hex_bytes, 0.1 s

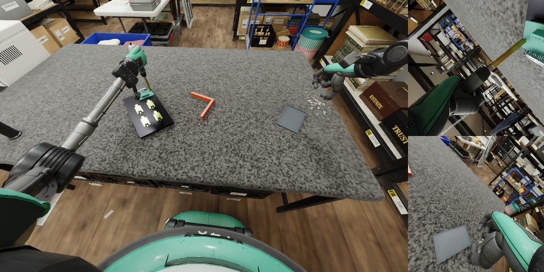R 407 345 412, 0 100 0, -7 0 100, 17, tips 17 25 107, 17 69 108, 7 44 74, -10 40 66, -22 39 60. L -336 321 647, -70 6 71, -71 -10 -70, 0, tips 34 -64 103, 20 -40 66, 6 -39 66, -10 -35 61, -23 -33 58. Base. Camera 509, -1 83 55, 100 2 0

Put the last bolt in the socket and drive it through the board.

800800800800800800D288008008008008008008008008008008008008008008008017FF808800800800FFF800800800800800800800800800800800800800800800800800800
